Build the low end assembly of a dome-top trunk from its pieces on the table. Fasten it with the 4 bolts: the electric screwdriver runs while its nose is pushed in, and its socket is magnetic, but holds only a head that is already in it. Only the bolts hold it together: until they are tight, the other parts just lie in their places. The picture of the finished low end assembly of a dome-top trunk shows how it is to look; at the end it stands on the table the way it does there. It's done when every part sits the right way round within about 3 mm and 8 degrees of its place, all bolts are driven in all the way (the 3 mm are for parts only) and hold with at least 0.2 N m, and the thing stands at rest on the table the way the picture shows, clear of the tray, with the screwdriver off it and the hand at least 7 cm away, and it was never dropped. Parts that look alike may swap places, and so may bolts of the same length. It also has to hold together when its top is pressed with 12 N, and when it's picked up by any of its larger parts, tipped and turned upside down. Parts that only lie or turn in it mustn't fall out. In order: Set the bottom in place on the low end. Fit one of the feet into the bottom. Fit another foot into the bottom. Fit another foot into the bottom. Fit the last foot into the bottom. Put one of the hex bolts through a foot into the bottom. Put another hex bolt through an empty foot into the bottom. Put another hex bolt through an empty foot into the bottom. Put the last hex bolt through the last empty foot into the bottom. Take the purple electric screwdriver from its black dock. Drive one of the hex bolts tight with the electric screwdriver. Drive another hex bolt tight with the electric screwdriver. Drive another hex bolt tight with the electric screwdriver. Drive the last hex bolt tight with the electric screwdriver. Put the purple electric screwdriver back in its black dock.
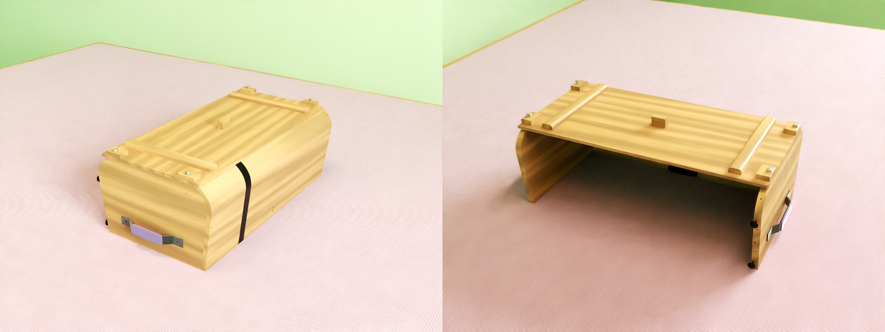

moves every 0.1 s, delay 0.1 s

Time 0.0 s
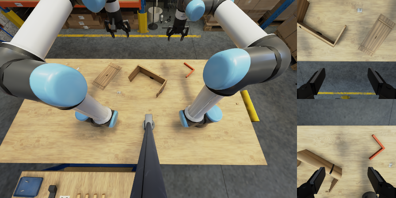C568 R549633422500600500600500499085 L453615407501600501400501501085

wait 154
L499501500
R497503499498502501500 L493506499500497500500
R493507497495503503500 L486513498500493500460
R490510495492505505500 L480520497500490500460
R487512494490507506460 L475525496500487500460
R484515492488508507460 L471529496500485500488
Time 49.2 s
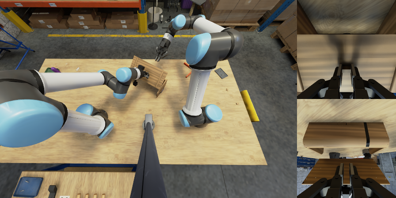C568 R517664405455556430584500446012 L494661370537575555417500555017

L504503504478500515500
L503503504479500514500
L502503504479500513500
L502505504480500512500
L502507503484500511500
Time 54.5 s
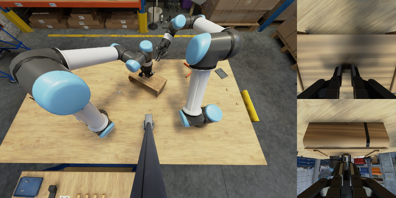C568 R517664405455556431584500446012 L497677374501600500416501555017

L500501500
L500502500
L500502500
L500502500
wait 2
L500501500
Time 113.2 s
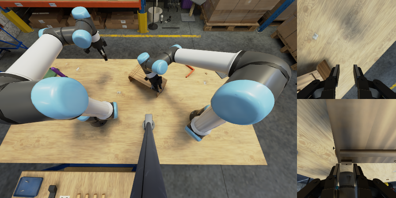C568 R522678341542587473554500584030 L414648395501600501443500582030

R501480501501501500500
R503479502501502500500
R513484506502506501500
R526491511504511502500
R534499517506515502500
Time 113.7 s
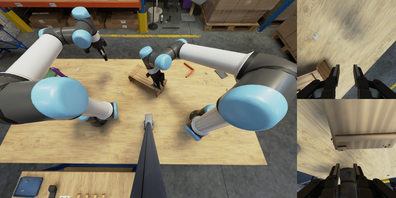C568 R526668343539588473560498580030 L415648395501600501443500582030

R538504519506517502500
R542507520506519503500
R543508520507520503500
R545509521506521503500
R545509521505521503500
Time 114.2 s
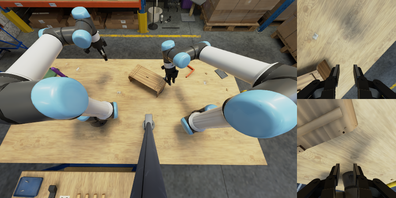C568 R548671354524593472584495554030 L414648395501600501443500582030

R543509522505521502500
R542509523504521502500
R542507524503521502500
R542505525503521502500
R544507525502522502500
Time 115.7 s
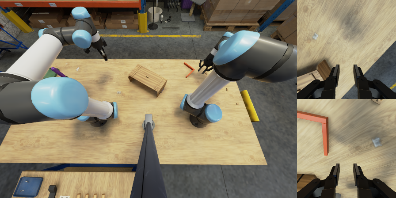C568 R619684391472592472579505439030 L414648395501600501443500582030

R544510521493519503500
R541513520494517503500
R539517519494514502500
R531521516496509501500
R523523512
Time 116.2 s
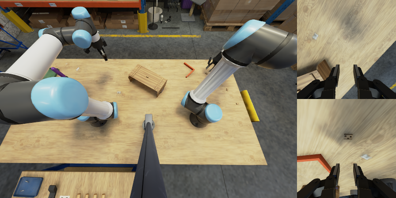C568 R642691402459587472555500417030 L415648395501600501443500582030

R514519508
R509514505
R505508503
R502503501
hold
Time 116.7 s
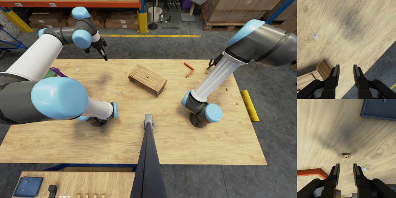C568 R648699405458587473554500416030 L414648395501600501443500582030

hold
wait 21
R499501500
R498503499
R497504498
R497505498
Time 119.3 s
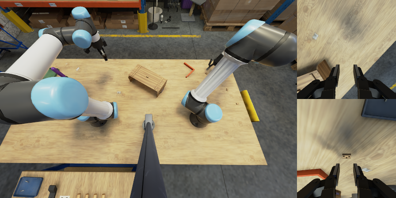C568 R648699405459587473555500416030 L414648395501600501443500582030

R497504498
R498504499
R498504499
R497505498
R497504498
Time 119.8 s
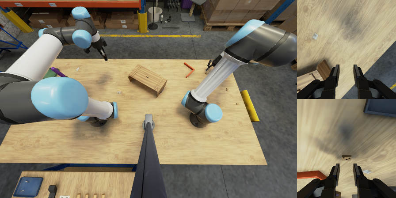C568 R646702404459587473555500416030 L414648395501600501443500582030

R498504499
R498504499
R499504499
R499503499
R499503499
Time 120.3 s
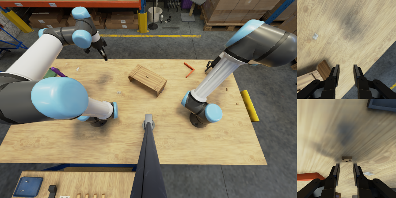C568 R645704403459587473555500416030 L415648395501600501443500582030

R500502500
R500502500
R500502500
R500503500
hold
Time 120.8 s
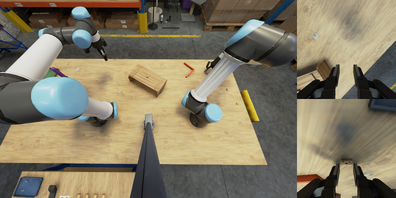C568 R645705403459587473555500416030 L415648395501600501443500582030

R500502500
R500502500
R500502500
R500500500
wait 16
R500500500500500500470
R500501500
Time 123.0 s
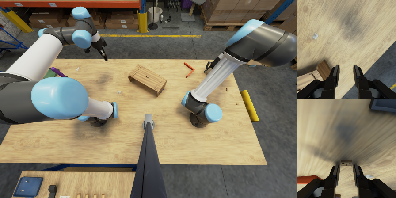C568 R645706403459587473554500416030 L414648395501600501443500582030

hold
hold
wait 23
R500498500 L503500501499499499500
R500489500 L508500503498495497500
R500480500 L514500505496491495500
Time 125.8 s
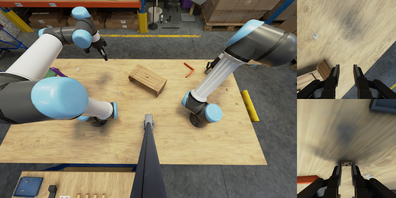C568 R645706403459587473554500416021 L415648395501600500443500582030

R500474501 L519501507493488492500
R495474501502498502500 L524502509491486491500
R485475501507495505500 L528502510490483490500
R474479502511493508500 L530501510488482489500
R465482503516490510500 L530501510486481489500
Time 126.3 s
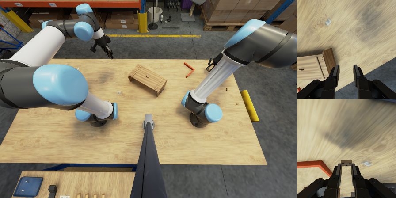C568 R642693403457587476557506418021 L426648399516598490426519565030

R460484503519488511500 L529502510485481490500
R456486504521488511500 L529502511485482490500
R455488504522488511500 L530502512484482491500
R456489503522488510500 L531501512482483491500
R458489502523489509500 L531500512482484492500
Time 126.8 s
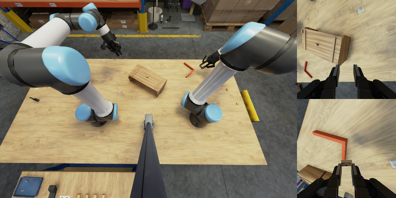C568 R620684405445583495569542441021 L442649405539588473416546528030

R457488502523489508500 L530500512481484493500
R455487503524489508500 L530500511480484493500
R455488505524489507500 L529501510480485493500
R455489505525490506500 L529501509479486494500
R456489504526491506500 L530501509478487495500
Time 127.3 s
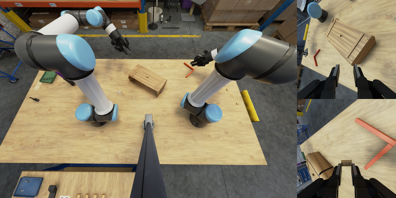C568 R596678407433572515570569481021 L459649411559570459420558484030

R458489503526491505500 L530500509478488495500
R458488503526492505500 L530501510477489495500
R457487504526493504500 L529502511477490496500
R456488505527493503500 L529501512476491496500
R456488505527494503500 L529500512476492496500
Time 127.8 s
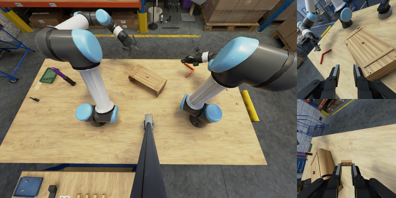C568 R573672409424555534564572526021 L475650416573546449431548445030

R457488504526495503500 L529500512476494496500
R458488504525495502500 L529499510477495497500
R460489504525496502500 L527500510478496497500
R462490503524497502500 L525501508479497497500
R462490502524497502500 L524502506480497498500
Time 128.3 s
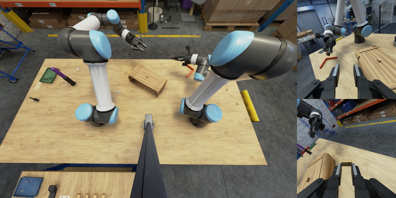C568 R550665412420536548560551562021 L491649422580519443440522423030

R461490501525497502500 L523500504482498498500
R461490501526498502500 L522500500487499498500
R462491501525499501500 L521500497492500498500
R466492501522500501500 L519500493496500498500
R472492500517500501500 L516501491
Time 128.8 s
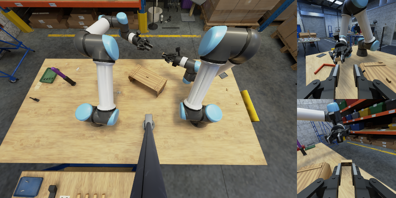C568 R529659413418513556557518580021 L503650423582502443443502418030

R479494500513501501500 L513500491
R483496500511501501500 L512500492
R490497500507501500500 L507500496
R496499500
hold
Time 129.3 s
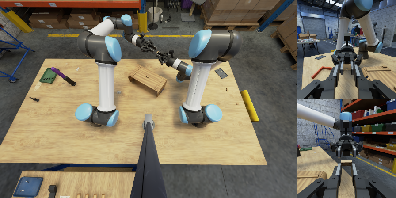C568 R518656413419500558558500581021 L510650419582500443443501418030

L500500500
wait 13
L500500499
L502500498
L504500496
L505500496
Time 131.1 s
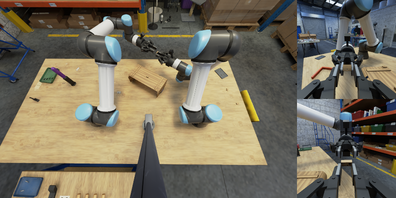C568 R518656413419500559559499581021 L510650418582500443443501418030

L505499496
L505500496
L505500496
L505500496
L504499496
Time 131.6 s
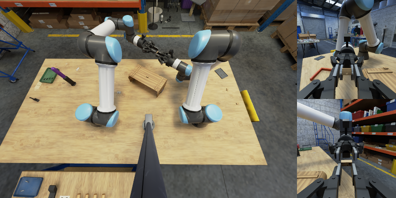C568 R518656413419500559559499581021 L513650416582500443443501418030

L502500497
hold
hold
hold
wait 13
L500500500500500500470
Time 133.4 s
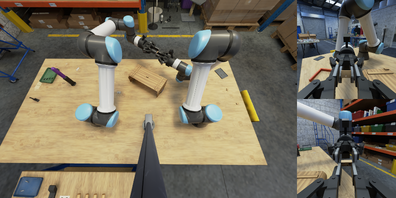C568 R518656413419500559559499581021 L514650415582500443443501418030

hold
hold
hold
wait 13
R500500501500500500514
R500500501500500500509
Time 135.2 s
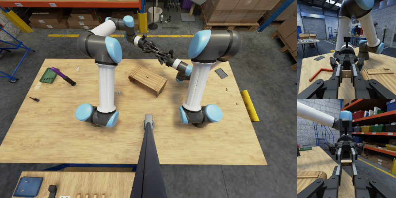C568 R518656413419500558558499581021 L514650415582500443443501418021

hold
hold
hold
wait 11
R502500498 L499500501
R508499493 L495500504
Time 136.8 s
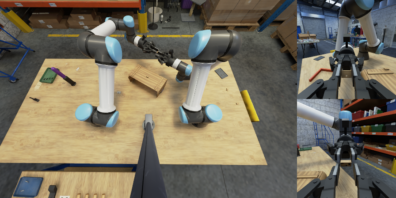C568 R518656413419500558558499581030 L514650415582500443443501418021

R515499490 L490500507
R521499489 L486500510
R525499489498500498500 L483501510500500501500
R530500493496500495500 L481502505502500503500
R534500496495499492500 L479502499504500506500
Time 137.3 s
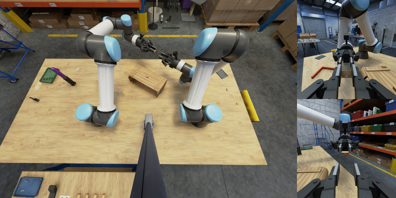C568 R527656408419501559559500581030 L508650419582501443443501418021

R539500498493499490500 L477502492506500509500
R541500499492500489500 L475503487508500511500
R539501498492500489500 L477504486508499512500
R535503497492500490500 L480505487508500512500
R533503497492501489500 L480505487508500511500
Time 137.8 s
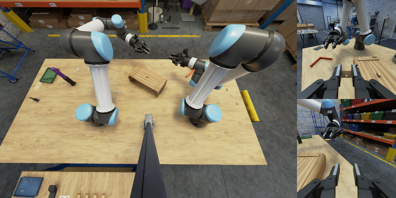C568 R548656407420521557558499582030 L496652414581518444443501418021

R534502498492501488500 L478504486508500511500
R534502497491501488500 L477504485508499512500
R539502498491501487500 L475505483509499513500
R546501499490501485500 L472507479510500515500
R550501499489501483500 L470508477511500516500
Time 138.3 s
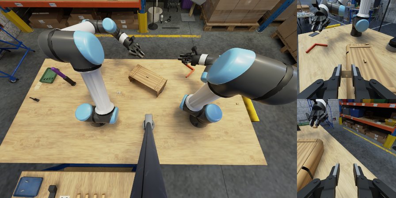C568 R567657406426541553558500582030 L484654407575542449444501417021

R551501498488500483500 L469507477511499517500
R552502496488500484500 L468507477511499517500
R551503494489500484500 L468506477511500516500
R551506490489500484500 L470507479510500515500
R550509486489500484500 L473508482509500514500
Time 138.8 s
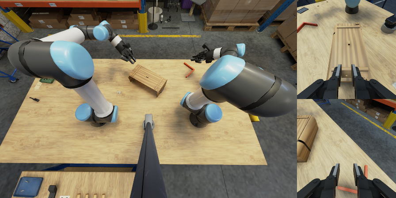C568 R594659404440568542558500582030 L467659394560570461445501416021

R549511483490501485500 L476510484508500512500
R549512480490501486500 L480511486507500510500
R549512477490500486500 L486512489505500508500
R548513475490500486500 L493513493503500505500
R547514473491500487500 L497514497502501503500
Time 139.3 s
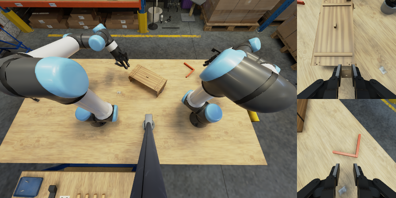C568 R621664393460587529558499582030 L455664386545585473446502416021

R545514472491500487500 L498515499
R543513472491500487500 L500514499
R540512473491500487500 L501513499
R540513473491500487500 L501512500
R541514473491500487500 L501511501
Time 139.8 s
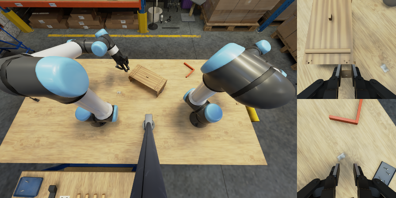C568 R644671378479597515557499582030 L454672385542587474445501416021

R542514472491500487500 L501508500
R541514472491500487500 L500503500
R540514472491501487500
R541512471491501487500
R538510474492500488500
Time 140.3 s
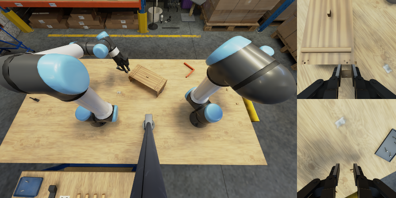C568 R665679363500600500557500582030 L454675385542587474445502416021

R533509479493500490500
R526508484494500491500
R519506489496500493500
R512503494
hold
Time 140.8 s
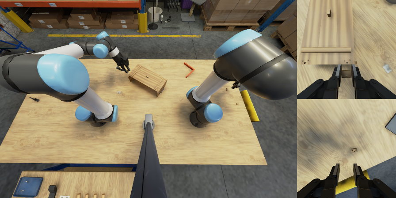C568 R681684352515598490557500582030 L454675385542587474445502416021

hold
R501499501499500499500
hold
R500500500
hold
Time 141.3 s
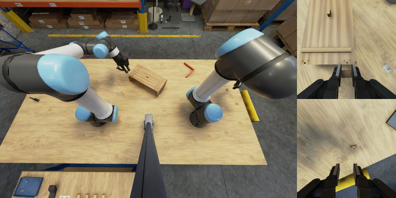C568 R682684352517598488557500582030 L454675385542587474445502416021

hold
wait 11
L502501499
L504501498
L504501497
L504501497
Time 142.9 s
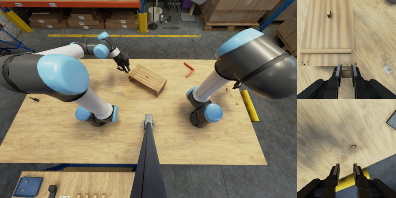C568 R682684352517598488557500582030 L455675385542587474445502416021

L504502497
L504502497
L504502497
L505501497
L505501496
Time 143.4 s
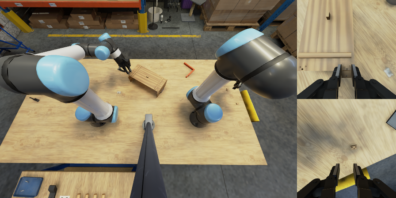C568 R682684352517598488557500582030 L457676383542587474445501416021

L504501496
L504502497
L504501498
L503501498
hold
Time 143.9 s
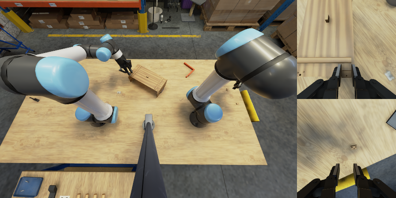C568 R682684352517598488557500582030 L460677381542587474445501416021

L500500500
hold
hold
hold
hold
hold
hold
L499499500
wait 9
L500501500
L500502500
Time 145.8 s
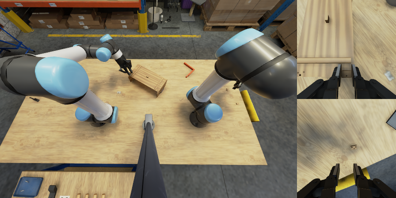C568 R682684352517598488557500582030 L460677381542587474445502416021

L500502500
L500502500
L500502500
L500502500
hold
